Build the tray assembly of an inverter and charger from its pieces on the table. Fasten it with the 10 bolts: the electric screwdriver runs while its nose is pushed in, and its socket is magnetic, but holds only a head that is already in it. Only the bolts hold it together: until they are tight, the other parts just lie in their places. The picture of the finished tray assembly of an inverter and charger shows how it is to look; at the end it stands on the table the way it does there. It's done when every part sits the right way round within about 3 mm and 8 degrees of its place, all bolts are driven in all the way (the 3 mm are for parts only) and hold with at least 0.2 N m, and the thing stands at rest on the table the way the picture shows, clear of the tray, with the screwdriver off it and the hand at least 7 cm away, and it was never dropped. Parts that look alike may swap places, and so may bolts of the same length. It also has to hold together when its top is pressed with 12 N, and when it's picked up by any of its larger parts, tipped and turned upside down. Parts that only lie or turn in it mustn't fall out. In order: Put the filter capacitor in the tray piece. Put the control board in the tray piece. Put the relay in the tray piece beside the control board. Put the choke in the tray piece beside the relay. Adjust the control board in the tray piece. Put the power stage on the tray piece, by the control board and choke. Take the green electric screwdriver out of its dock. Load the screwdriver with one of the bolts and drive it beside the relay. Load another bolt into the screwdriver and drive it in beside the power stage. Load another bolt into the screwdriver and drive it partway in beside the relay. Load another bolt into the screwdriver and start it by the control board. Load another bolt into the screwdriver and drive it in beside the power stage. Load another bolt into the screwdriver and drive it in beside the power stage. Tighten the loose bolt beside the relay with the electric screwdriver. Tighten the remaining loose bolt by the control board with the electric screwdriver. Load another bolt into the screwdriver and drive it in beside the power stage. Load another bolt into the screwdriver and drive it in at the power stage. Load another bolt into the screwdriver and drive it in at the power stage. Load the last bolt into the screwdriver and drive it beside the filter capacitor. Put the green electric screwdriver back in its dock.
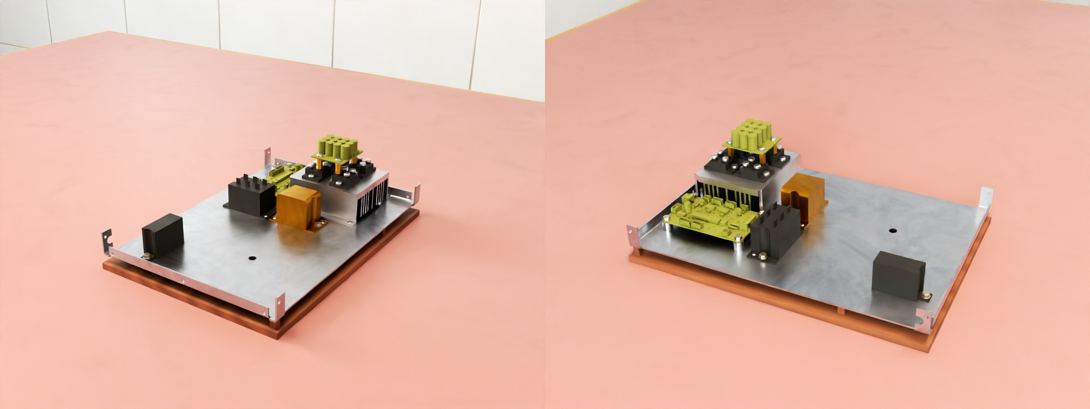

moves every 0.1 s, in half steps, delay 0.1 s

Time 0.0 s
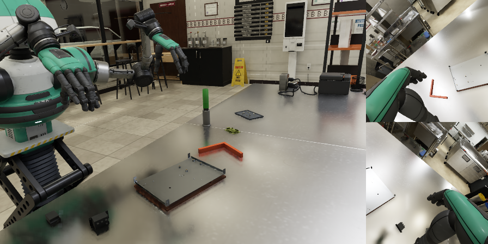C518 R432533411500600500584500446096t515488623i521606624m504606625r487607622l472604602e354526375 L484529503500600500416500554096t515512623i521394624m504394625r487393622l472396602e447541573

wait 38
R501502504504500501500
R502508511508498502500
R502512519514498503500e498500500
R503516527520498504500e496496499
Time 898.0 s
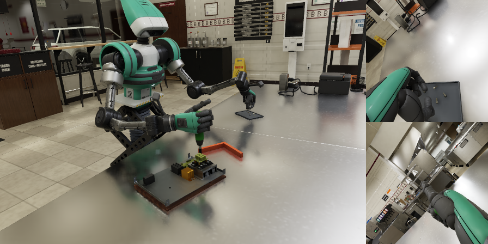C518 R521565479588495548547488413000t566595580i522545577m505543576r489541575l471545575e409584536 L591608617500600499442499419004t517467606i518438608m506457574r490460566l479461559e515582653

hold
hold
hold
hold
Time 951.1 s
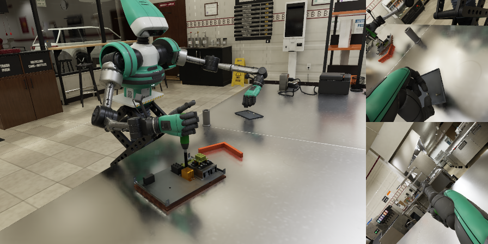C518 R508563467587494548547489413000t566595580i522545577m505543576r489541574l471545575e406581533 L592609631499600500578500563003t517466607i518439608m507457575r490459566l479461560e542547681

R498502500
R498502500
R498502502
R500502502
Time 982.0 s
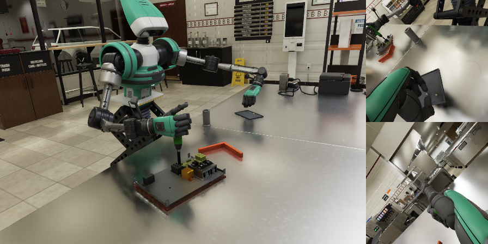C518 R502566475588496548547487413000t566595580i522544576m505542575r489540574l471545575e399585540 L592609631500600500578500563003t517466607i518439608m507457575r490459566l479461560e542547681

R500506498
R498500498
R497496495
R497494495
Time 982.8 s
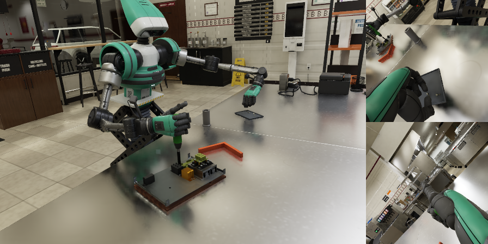C518 R502565475588494548547488412000t566595580i522544576m505542575r489540574l471545575e399585539 L592609631500600500578500563003t517466607i518439608m507457575r490459566l479461560e542547681

hold
hold
hold
hold
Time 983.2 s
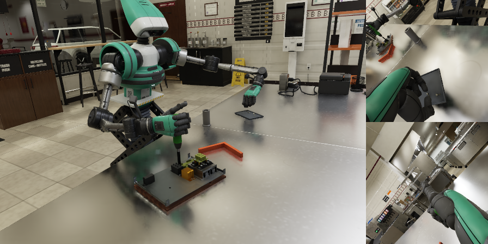C518 R502565475588494548547488412000t566595580i522544576m505542575r489540574l471545575e399585539 L592609631500600500578500563003t517466607i518439608m507457575r490459566l479461560e542547681

hold
hold
hold
hold
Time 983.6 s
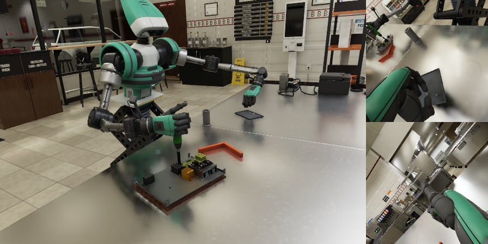C518 R502565475588494548547488412000t566595580i522544576m505542575r489540574l471545575e399585539 L592609631499600500578500563003t517466607i518439608m507457575r490459566l479461560e542547681

hold
hold
hold
hold
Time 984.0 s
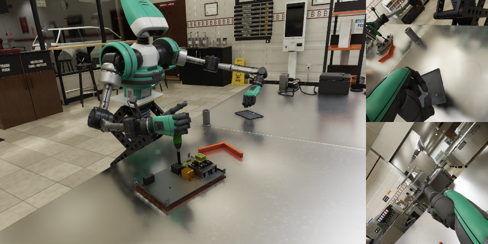C518 R502565475588494548547488413000t566595580i522544576m505542575r489540574l471545575e399585539 L592609631499600500578500563003t517466607i518439608m507457575r490459566l479461560e542547681

hold
hold
hold
hold
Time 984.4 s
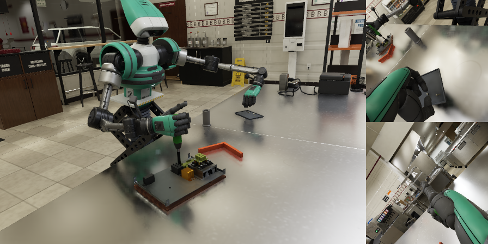C518 R502565475588494548547488413000t566595580i522544576m505542575r489540574l471545575e399585539 L592609631499600500578500563003t517466607i518439608m507457575r490459566l479461560e542547681

hold
hold
hold
hold
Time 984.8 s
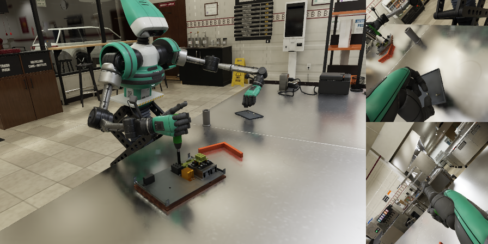C518 R502565475588494548547488413000t566595580i522544576m505542575r489540574l471545575e399585539 L592609631499600500578500563003t517466607i518439608m507457575r490459566l479461560e542547681

hold
hold
hold
hold
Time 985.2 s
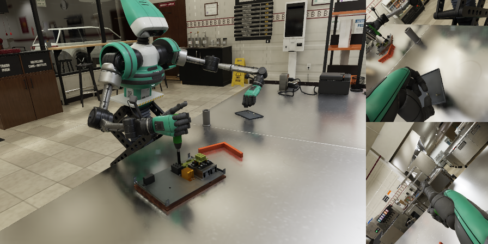C518 R502565475588494548547488413000t566595580i522544576m505542575r489540574l471545575e399585539 L592609631499600500578500563003t517466607i518439608m507457575r490459566l479461560e542547681

hold
hold
hold
hold
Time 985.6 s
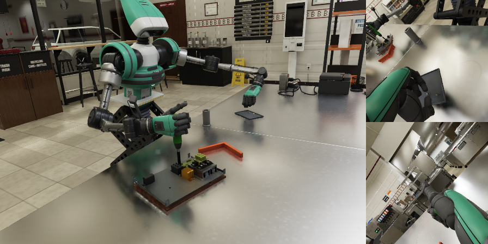C518 R502565475588494548547488413000t566595580i522544576m505542575r489540574l471545575e399585539 L592609631499600500578500563003t517466607i518439608m507457575r490459566l479461560e542547681

hold
hold
hold
hold
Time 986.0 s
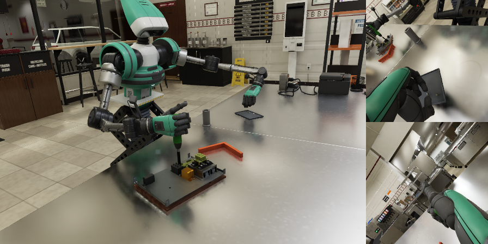C518 R502565475588494548547488413000t566595580i522544576m505542575r489540574l471545575e399585539 L592609631499600500578500563003t517466607i518439608m507457575r490459566l479461560e542547681

hold
hold
hold
hold
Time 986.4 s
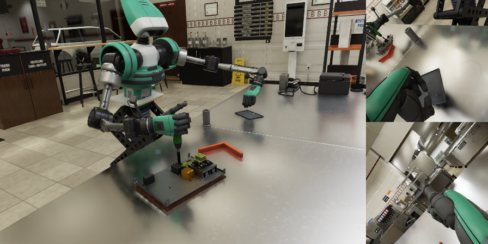C518 R502565475588494548547488413000t566595580i522544576m505542575r489540574l471545575e399585539 L592609631499600500578500563003t517466607i518439608m507457575r490459566l479461560e542547681

hold
hold
hold
hold
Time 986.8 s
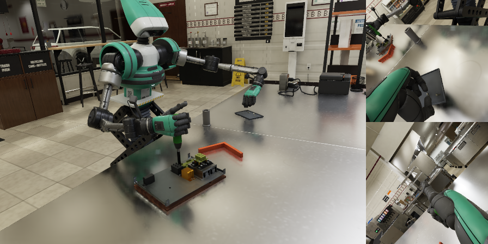C518 R502565475588494548547488413000t566595580i522544576m505542575r489540574l471545575e399585539 L592609631499600500578500563003t517466607i518439608m507457575r490459566l479461560e542547681

hold
hold
hold
hold
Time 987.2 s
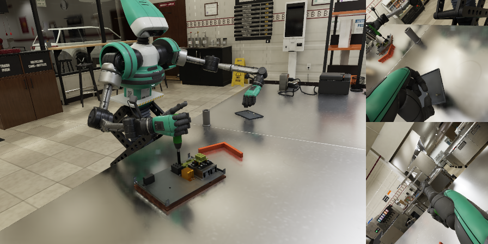C518 R502565475588494548547488413000t566595580i522544576m505542575r489540574l471545575e399585539 L592609631499600500578500563003t517466607i518439608m507457575r490459566l479461560e542547681

hold
hold
hold
hold
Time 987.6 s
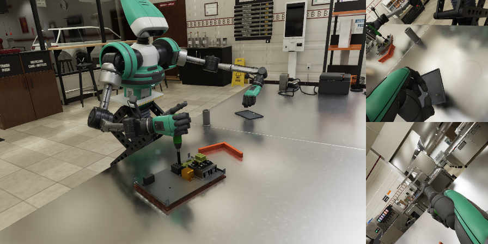C518 R502565475588494548547488413000t566595580i522544576m505542575r489540574l471545575e399585539 L592609631499600500578500563003t517466607i518439608m507457575r490459566l479461560e542547681

hold
R500498500
R500492500
R500486500
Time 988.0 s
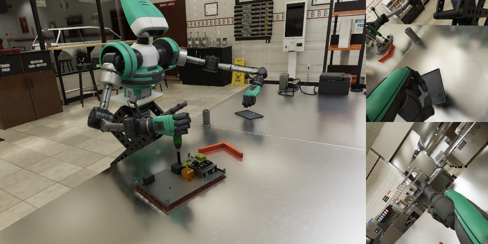C518 R502565474588494548547489412000t566595580i522544576m505542575r489540574l471545575e399585539 L592609631499600500578500563003t517466607i518439608m507457575r490459566l479461560e542547681

R498482500
R498484500
hold
hold
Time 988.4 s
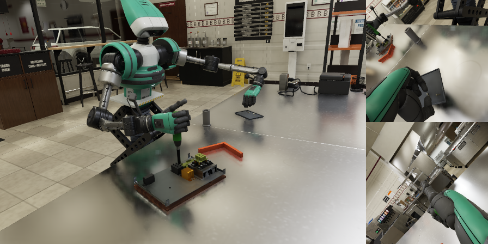C518 R502562474588494548547489412000t566595580i522544576m505542575r489540574l471545575e398584539 L592609631500600500578500563003t517466607i518439608m507457575r490459566l479461560e542547681

hold
R500498502
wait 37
R500492502
R502484502
R509474506
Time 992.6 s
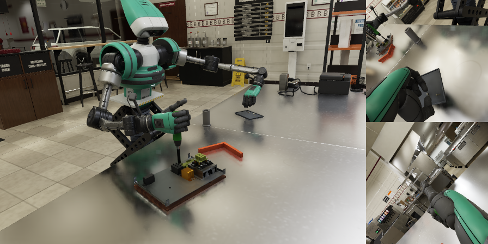C518 R502561474588494548547489412000t566595580i522544576m505542575r489540574l471545575e398584538 L592609631499600500578500563003t517466607i518439608m507457575r490459566l479461560e542547681

R516464513
R528458522
R537460530e491482482
R541468531
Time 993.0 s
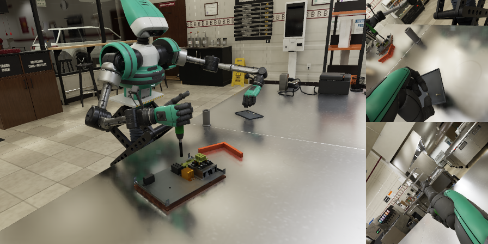C518 R507554479588494548547489413000t566595580i522544576m505542575r489540574l471545575e397582535 L592609631499600500578500563003t517466607i518439608m507457575r490459566l479461560e542547681

R539484528
R529494520
R518500514
R507500507
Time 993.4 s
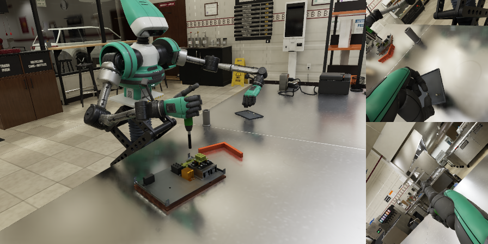C518 R514552483588494548547489412000t566595580i522544576m505542575r489540574l471545575e398581534 L592610631499600500578500563003t517466607i518439608m507457575r490459566l479461560e542547681

hold
hold
hold
hold
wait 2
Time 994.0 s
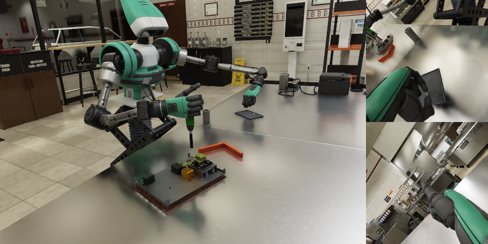C518 R514552483588494548547489412000t566595580i522544576m505542575r489540574l471545575e398581534 L592609631499600500578500563003t517466607i518439608m507457575r490459566l479461560e542547681

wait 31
R500504502
R501516504
R505528507
R508536512
R508536512
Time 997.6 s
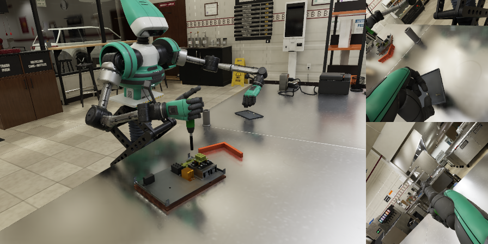C518 R515557485588494548547489412000t566595580i522544576m505542575r489540574l471545575e399584537 L592609631499600500578500563003t517466607i518439608m507457575r490459566l479461560e542547681

R502532509
R499522504
R498516502
R500510500
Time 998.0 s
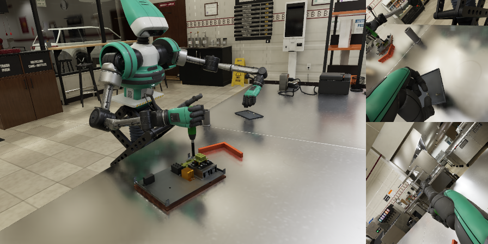C518 R515563486588494548547489412000t566595580i522544576m505542575r489540574l471545575e401586540 L592609631499600500578500563003t517466607i518439608m507457575r490459566l479461560e542547681

R502508502
R502506502
R502510502
R502512502
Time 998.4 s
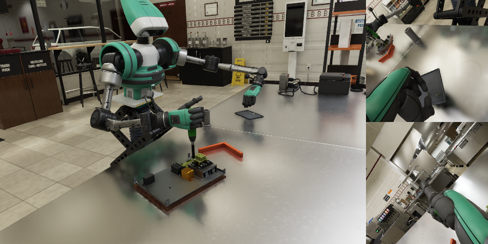C518 R515564486588494548547488412000t566595580i522544576m505542575r489540574l471545575e402587541 L592609631500600500578500563003t517466607i518439608m507457575r490459566l479461560e542547681

R504514501
R504516501
R502518502
R500514502
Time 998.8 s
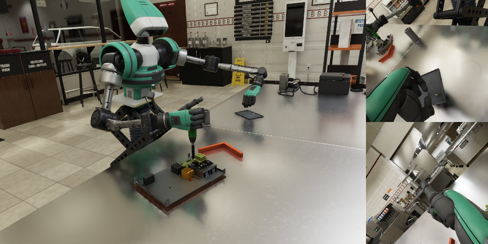C518 R516566486588496548547488413000t566595580i522544576m505542575r489540574l471545575e402587541 L592609631500600500578500563003t517466607i518439608m507457575r490459566l479461560e542547681

R498512500
hold
R500512498
R502512500
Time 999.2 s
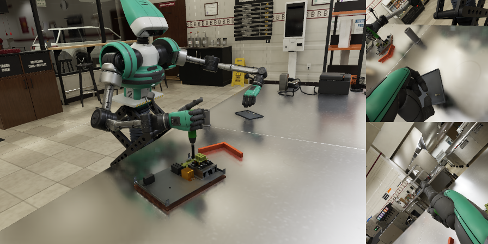C518 R516566487588496548547487413000t566595580i522544576m505542575r489540574l471545575e402587541 L592609631500600500578500563003t517466607i518439608m507457575r490459566l479461560e542547681

hold
R500512500
hold
hold
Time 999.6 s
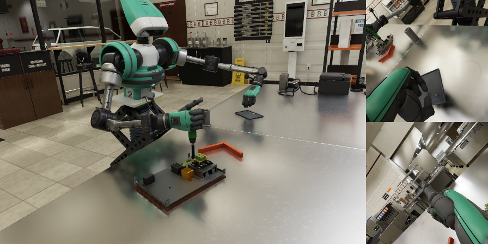C518 R516566487588496548547487413000t566595580i522544576m505542575r489540574l471545575e402587541 L592609631500600500578500563003t517466607i518439608m507457575r490459566l479461560e542547681

R500512498
hold
hold
R500512498
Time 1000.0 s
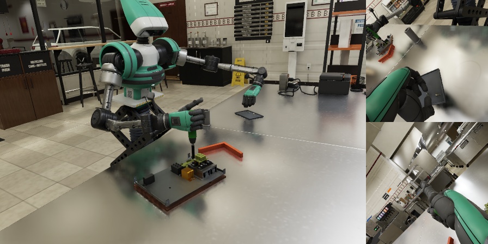C518 R516566487588496548547487413000t566595580i522544576m505542575r489540574l471545575e402587542 L592609631500600500578500563003t517466607i518439608m507457575r490459566l479461560e542547681

hold
hold
hold
hold
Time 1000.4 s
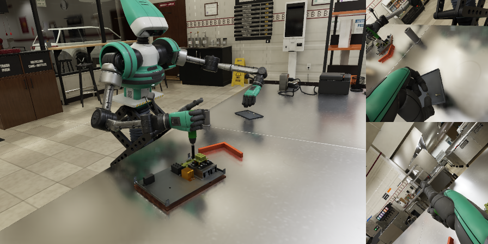C518 R516566487588496548547487413000t566595580i522544576m505542575r489540574l471545575e402587542 L592609631500600500578500563003t517466607i518439608m507457575r490459566l479461560e542547681

hold
hold
Rr499501497
R498510498i500501497m500501496
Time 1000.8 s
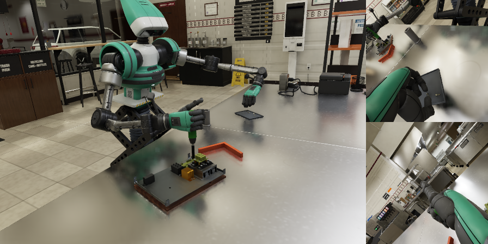C518 R516566487587496548548488413000t566595580i522544576m505542575r489540573l471545575e402587541 L592609631500600500578500563003t517466607i518439608m507457575r490459566l479461560e542547681

R498504498
R497498495
R497494495
R497494495
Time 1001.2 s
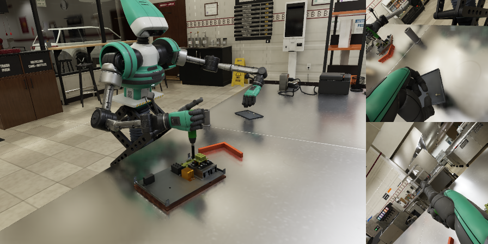C518 R515565486588495548547488413000t566595580i522544576m505541575r488540573l471545575e402587541 L592609631499600500578500563003t517466607i518439608m507457575r490459566l479461560e542547681

hold
hold
R498498500
hold
